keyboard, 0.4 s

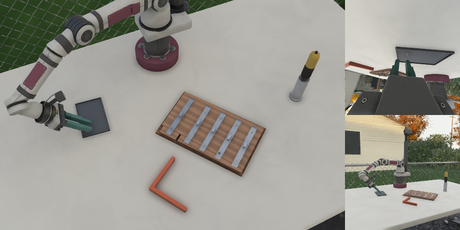R -286 1034 657, 67 72 17, -27 2 96, 17. Camera 1071, 0 83 56, 100 0 0

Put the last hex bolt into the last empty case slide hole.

> a9 f10 w7 i1 e1 l1
